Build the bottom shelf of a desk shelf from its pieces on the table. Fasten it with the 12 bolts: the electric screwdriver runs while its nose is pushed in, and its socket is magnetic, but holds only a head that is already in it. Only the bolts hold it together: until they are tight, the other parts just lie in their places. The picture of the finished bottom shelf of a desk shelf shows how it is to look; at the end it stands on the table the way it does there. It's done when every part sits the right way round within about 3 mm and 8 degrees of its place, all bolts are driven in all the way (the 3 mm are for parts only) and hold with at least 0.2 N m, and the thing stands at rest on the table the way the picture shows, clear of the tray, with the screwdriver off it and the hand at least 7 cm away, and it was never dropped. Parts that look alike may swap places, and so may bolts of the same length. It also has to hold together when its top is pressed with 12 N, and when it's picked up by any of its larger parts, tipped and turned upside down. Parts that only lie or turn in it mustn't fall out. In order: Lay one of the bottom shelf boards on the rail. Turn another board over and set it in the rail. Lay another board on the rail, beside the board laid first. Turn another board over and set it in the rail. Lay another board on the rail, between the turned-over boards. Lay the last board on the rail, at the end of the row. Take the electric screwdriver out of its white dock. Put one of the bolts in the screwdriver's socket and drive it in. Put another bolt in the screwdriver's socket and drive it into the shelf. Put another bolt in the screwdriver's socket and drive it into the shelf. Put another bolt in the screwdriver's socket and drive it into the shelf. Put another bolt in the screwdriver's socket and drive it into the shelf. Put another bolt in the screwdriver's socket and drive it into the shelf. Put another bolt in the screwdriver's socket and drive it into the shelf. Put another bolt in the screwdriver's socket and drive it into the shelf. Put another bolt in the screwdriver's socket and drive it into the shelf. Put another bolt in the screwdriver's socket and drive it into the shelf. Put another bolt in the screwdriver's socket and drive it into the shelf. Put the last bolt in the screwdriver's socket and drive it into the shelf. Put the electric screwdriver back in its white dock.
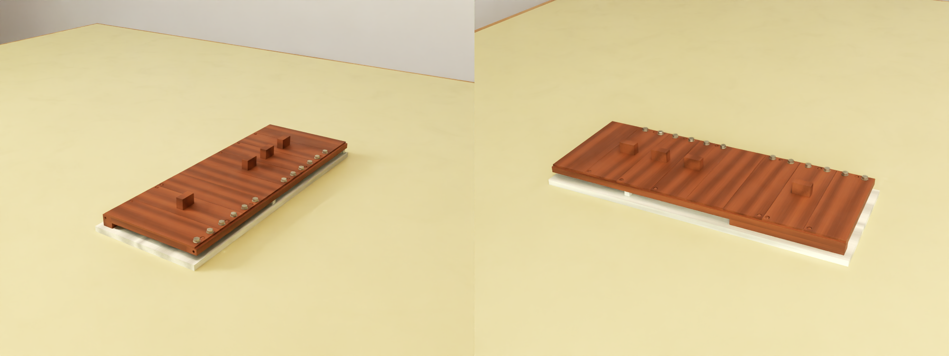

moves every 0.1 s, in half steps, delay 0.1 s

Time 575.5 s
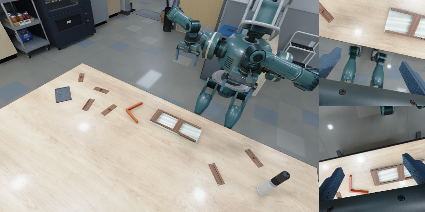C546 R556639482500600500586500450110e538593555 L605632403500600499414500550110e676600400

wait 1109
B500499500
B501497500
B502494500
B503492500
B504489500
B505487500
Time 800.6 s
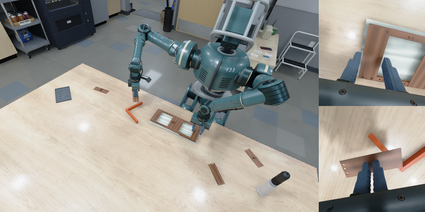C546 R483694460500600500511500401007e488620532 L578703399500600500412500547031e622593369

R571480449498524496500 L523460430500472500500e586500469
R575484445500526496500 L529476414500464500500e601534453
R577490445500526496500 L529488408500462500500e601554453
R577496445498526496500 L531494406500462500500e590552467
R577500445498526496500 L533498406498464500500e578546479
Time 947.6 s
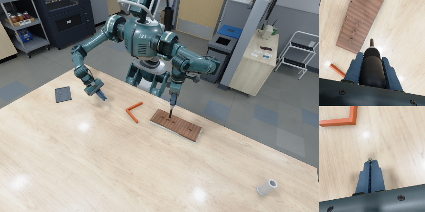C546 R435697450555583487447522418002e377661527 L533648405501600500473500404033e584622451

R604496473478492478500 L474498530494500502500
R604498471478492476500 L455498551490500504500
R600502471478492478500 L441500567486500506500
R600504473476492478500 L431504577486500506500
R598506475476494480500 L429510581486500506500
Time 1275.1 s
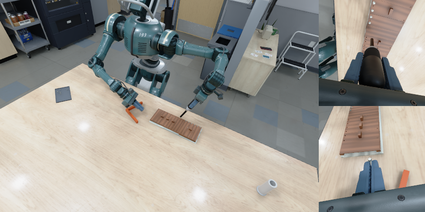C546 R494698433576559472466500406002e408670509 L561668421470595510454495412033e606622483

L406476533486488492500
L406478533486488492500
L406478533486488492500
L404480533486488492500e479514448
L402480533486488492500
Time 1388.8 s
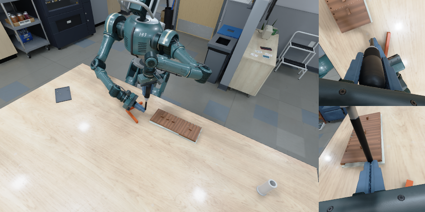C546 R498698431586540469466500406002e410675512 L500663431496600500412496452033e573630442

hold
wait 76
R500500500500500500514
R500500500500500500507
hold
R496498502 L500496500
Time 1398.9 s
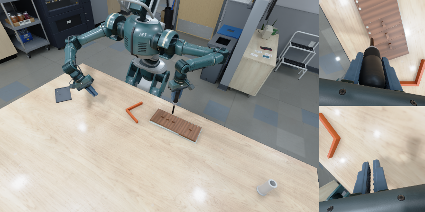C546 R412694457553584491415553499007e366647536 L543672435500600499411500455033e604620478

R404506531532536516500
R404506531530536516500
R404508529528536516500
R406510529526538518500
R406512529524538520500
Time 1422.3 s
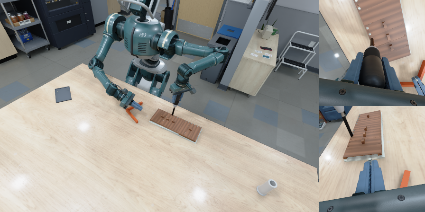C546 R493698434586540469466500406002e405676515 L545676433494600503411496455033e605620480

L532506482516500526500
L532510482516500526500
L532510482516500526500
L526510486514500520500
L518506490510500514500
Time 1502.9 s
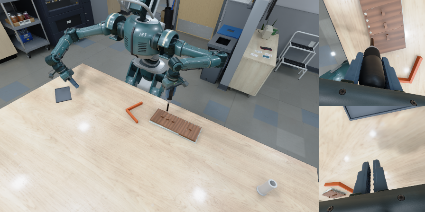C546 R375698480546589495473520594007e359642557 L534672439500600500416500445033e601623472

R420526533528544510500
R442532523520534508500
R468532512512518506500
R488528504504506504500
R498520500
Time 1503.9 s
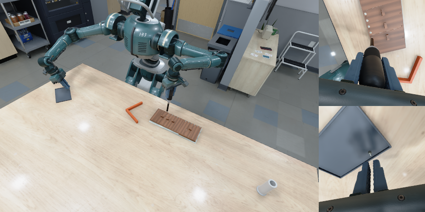C546 R359708486537593499503500600007e359643557 L534672439500600500416500445033e601623472

hold
hold
hold
hold
hold
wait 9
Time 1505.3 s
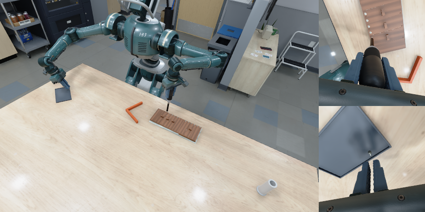C546 R359708486537593499503500600007e359643557 L534672439500600500416500445033e601623472

hold
hold
hold
hold
hold
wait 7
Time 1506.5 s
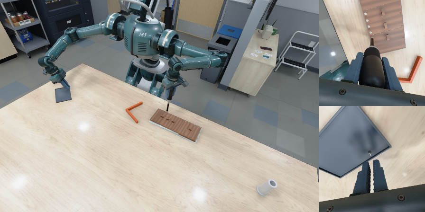C546 R359708486537593499503500600007e359643557 L534672439500600500416500445033e601623472

hold
hold
hold
hold
hold
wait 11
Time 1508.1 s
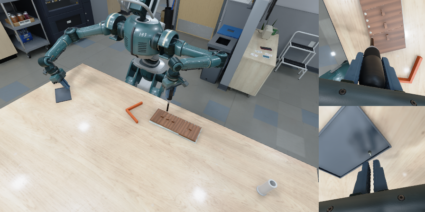C546 R359708486537593499503500600007e359643557 L534672439500600500416500445033e601623472

hold
hold
hold
hold
hold
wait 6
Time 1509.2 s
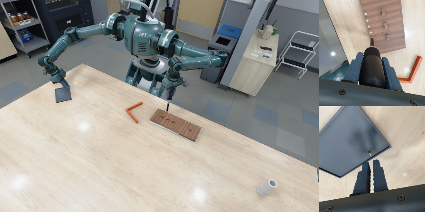C546 R359708486537593499503500600007e359643557 L534672439500600500416500445033e601623472

hold
hold
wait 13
R500504500 L500500500
R498510502500498500500 L500502500
R498516502 L500506500
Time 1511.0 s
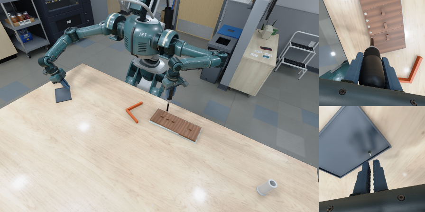C546 R359708486537593499503500600007e359643557 L534672439500600500416500445033e601623472

R500516502500498500500 L500506500
R500514502 L500504498
R498508500500500500503 L500502498
R498504500500500500503
R500502500500500500497
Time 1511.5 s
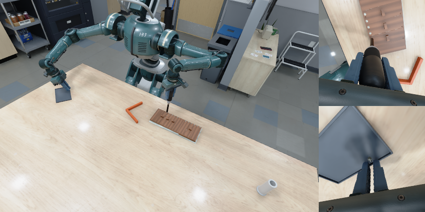C546 R359711486538593499502500600010e360645556 L534674439500600500416500445033e601623471

L502498500
L502498502
hold
R498500500 L498500504
R496500500
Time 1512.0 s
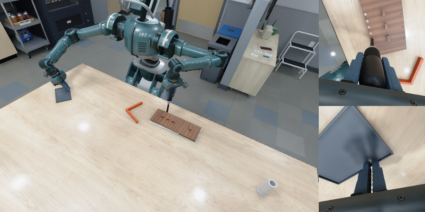C546 R359712486538593499502500600005e360645556 L534674439500600500416500445033e601623472

R496500500
R496498500 L498498498
R494498500 L498498496
R494500500
R494500502 L502500500
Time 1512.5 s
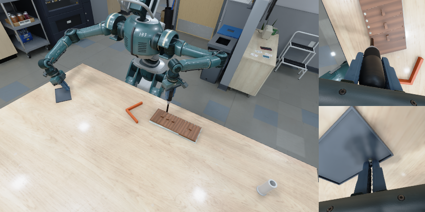C546 R358711486538593499502500600005e360645556 L534674439500600500416500445033e601623471

R494500502
hold
R498502500
R498502500
R500502500 L500498502
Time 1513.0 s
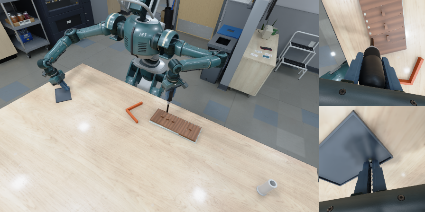C546 R356712486538593499502500600005e360645556 L534674439500600500416500445033e601623472

R502504500
hold
R504502500
hold
R502502500
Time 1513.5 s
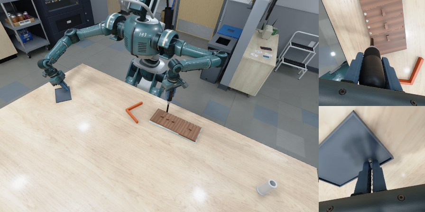C546 R357712486537593499502500600005e360645556 L534674439500600500416500445033e601623472

R502502500500500500495
hold
hold
hold
hold
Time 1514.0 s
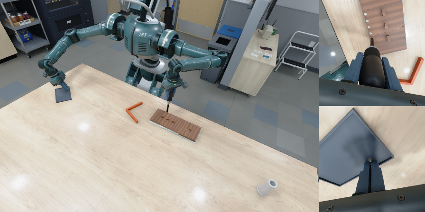C546 R357712486537593499502500600002e360645556 L534674439500600500416500445033e601623472

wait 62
R500500500
R500494500 L500500500
R502484498 L500502500
R512472494496494498500 L500502500
R528464490492484496500 L500504500
R552468481484470494500 L500504498
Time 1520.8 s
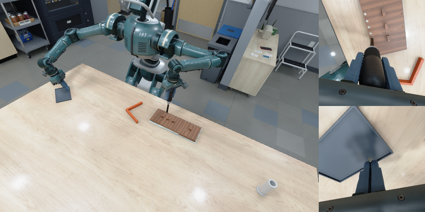C546 R359708486538592499498502600002e359643557 L534675439500600500416500445033e601623472

R574478471476460494500 L500506498
R588484463472454492500 L500508500
R590484463470452492500e504504484 L500508500
R594484463470452492500 L500508500
R592482463470452494500 L500510500
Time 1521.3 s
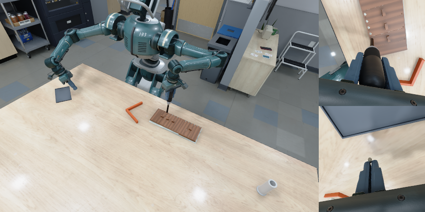C546 R380702477545589494461526588002e360645554 L534676439500600500416500445033e601622472

R590484463468452494500
R588486463466454494500 L500508500
R592488463464454494500 L500508500
R594490463464456496500
R594492465464456496500
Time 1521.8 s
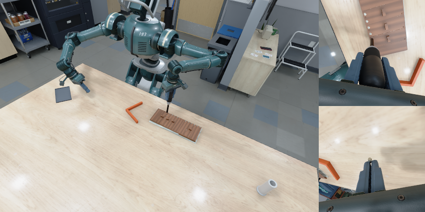C546 R406699467554584489430551550002e364649546 L534676439500600500416500445033e601622472

R596492463462456496500
R596492463462458498500
R594494465462458500500
R594492465460458500500 L500508500
R590492463458460497500
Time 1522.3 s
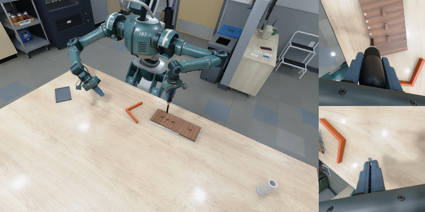C546 R432696457561578485421562498002e371656534 L534676439500600500416500445033e601622472

R590494463458460499500
R592498463458460499500 L500508500
R592500461456462501500
R591504459456464501500 L500508500
R592506461456464501500
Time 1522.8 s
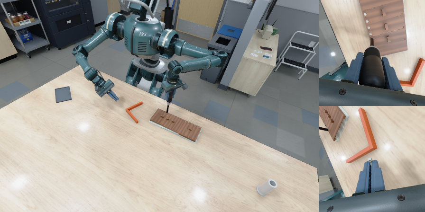C546 R457695446568570479432550446002e383662522 L534676439500600500416500445033e601622472

R594510463454466501500
R594508465452466503500
R588504469454468503500 L500508500
R580504471458472503500
R572508471464476504500 L500508500
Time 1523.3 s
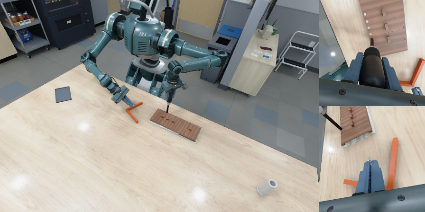C546 R483697437574562474455517412002e399667512 L534677439500600500416500445033e601622472

R550508479474482504500
R528504490484490502500
R512502496492496502500
hold
R500500498500500500500
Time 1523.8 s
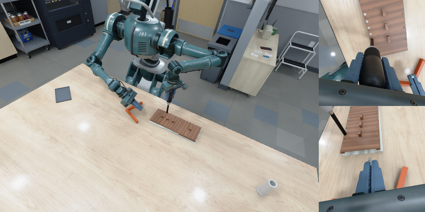C546 R493698433576559472466500406002e405667509 L534677439500600500416500445033e601622472

hold
hold
hold
L500508500
hold
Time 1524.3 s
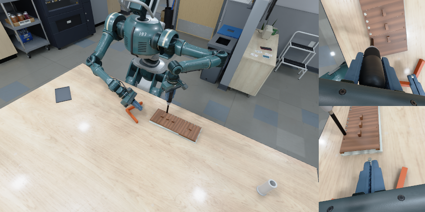C546 R492698433576559472466500406002e405667509 L534677439500600500416500445033e601622472

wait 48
L500506500
L500504500
L500502500
L502500500500500502500
L504498498502500504500
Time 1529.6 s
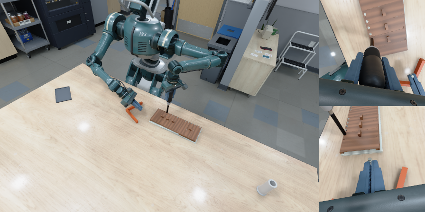C546 R492698433576559472466500406002e405667509 L534676439500600500416500445033e601622472

L512498494504500510500e510500520
L520502490508500516500
L526504484512500522500
L530506482516500524500
R500502500 L532508480516500526500
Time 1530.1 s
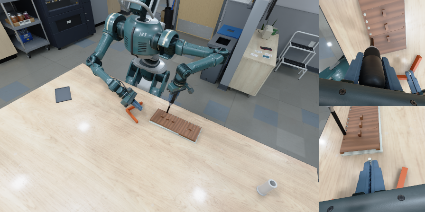C546 R492698433576559472466500406002e405668509 L540677436483598510417491445033e605620480

L530508482516500526500
L526508484512500522500
L520506488510500516500
L514500492506500510500
L506492496
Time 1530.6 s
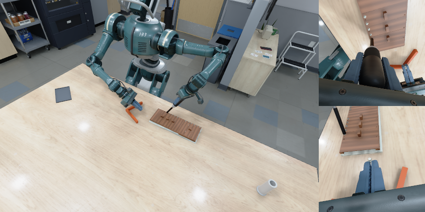C546 R493698433576559472466500406002e405668509 L546678432465591521419481444033e606620483

L502480498
L498468498498496498500
L480464504496490494500
L458464509494482490500
L442468513492474486500
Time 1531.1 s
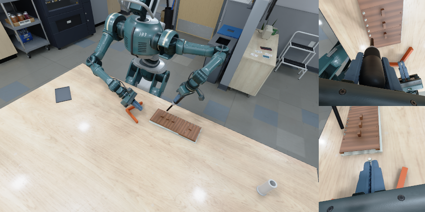C546 R493698433576559472466500406002e405668509 L542671433467593515423483438033e606619483

L434474513490470486500
L428474515488468488500
L428474515488468490500
L428474515488468490500
L426474515488468492500
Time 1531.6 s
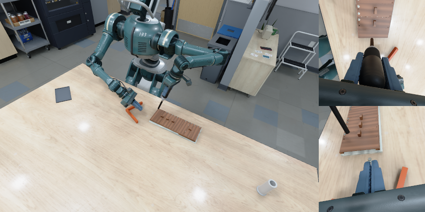C546 R493698433576559472466500406002e405668509 L523664437477597497442484420033e601622472

L426474517488466492500
L428476517486466494500
L428476515486466494500
L432480515486468494500e405508413
L444490513488474496500
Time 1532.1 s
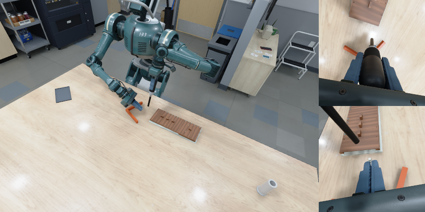C546 R493698433576559472466500406002e405668509 L505658441487597480465477409033e586627453

L462502510492484500500
L482508506496492500500
L496510502
hold
hold
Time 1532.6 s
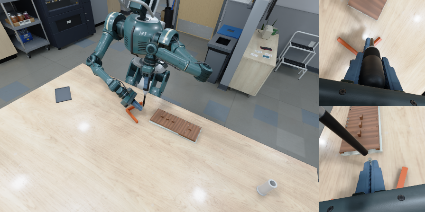C546 R493698433576559472466500406002e405667509 L498660443491596474475472407033e573629443

L500498500
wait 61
L500500500500498500500
L500506498502494504500
L502510498502492508500
R500498500 L502510498502488510500
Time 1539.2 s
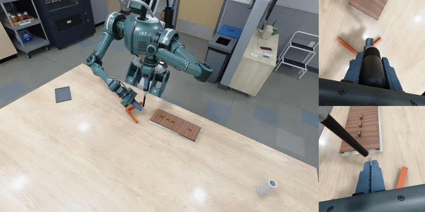C546 R492698433576559472466500406002e405667509 L498661442489596474478473406033e575629444

L500510498504486508500
L498508498504486506500
L500504498502486504500
L500500498502488502500
L498498494504488502500
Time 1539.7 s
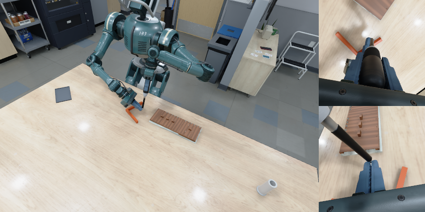C546 R492698433576559472466500406002e405667509 L498663442487596475491474404033e577630445

L496498488510490498500
L494496482516490496500
L492496478520490494500
L492496476522492492500
L490498474522494492500
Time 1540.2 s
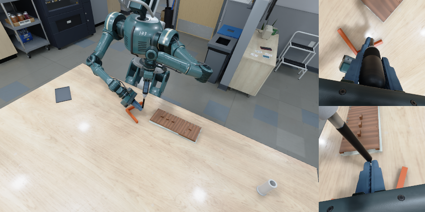C546 R493698433576559472466500406002e405667509 L496662437491599489500488401033e572630442

L492500478518498492500
L494500486512506494500
L496500492504516498500e494490496
L498500498500524500500e502482500
L500500500500528500500
